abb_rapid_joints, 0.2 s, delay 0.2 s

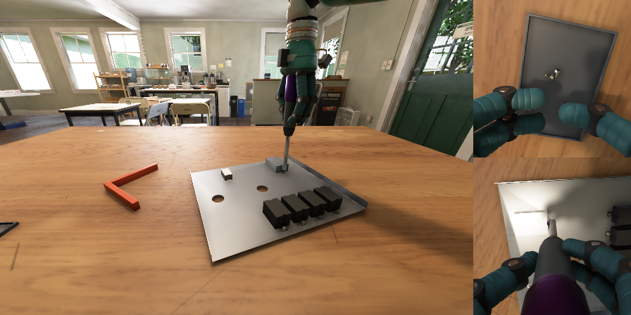R joints 101 43 -63 68 -94 97 26, 601 -128 163, -2 1 -100, -94 -35 1, 19, tips 0 -19 145, 12 17 146, -12 19 147. L joints 102 105 -110 112 -85 57 -144, 384 463 55, 0 -1 -100, -98 -19 0, 10, tips 0 14 129, 12 -13 131, -12 -13 131. Torso joints 428. Base. Head 0 24. Camera 195 0 237, 91 0 -41, 0 -100 0
T_ROB_R: MoveAbsJ [101.0,42.7,-63.5,68.4,-93.7,96.7,26.3], vmax, fine, tool0;
T_ROB_R: g_MoveTo 19.2;
T_ROB_R: Set_thumb [0.0,-18.7,145.1];
T_ROB_R: Set_index [11.5,16.6,145.7];
T_ROB_R: Set_middle [-11.5,18.7,146.7];
T_ROB_L: MoveAbsJ [102.3,105.0,-109.9,111.8,-84.7,57.0,-144.4], vmax, fine, tool0;
T_ROB_L: g_MoveTo 9.9;
T_ROB_L: Set_thumb [0.0,14.1,129.5];
T_ROB_L: Set_index [11.5,-13.1,130.6];
T_ROB_L: Set_middle [-11.5,-12.6,130.7];
Set_torso [428.2];
Set_base [0.0,0.0,0.0];
Set_head [0.0,24.1];

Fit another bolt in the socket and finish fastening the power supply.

T_ROB_R: MoveAbsJ [101.3,42.4,-63.5,67.5,-93.7,96.8,25.8], vmax, fine, tool0;
T_ROB_R: g_MoveTo 4.5;
T_ROB_R: Set_thumb [0.0,11.3,129.7];
T_ROB_R: Set_index [11.5,-5.4,136.4];
T_ROB_R: Set_middle [-11.5,-9.2,133.8];
T_ROB_L: MoveAbsJ [101.9,104.6,-110.1,111.6,-84.8,56.5,-144.3], vmax, fine, tool0;
T_ROB_L: g_MoveTo 9.7;
T_ROB_L: Set_thumb [0.0,14.0,129.3];
T_ROB_L: Set_index [11.5,-13.5,130.5];
T_ROB_L: Set_middle [-11.5,-11.9,130.6];
Set_head [0.0,24.2];
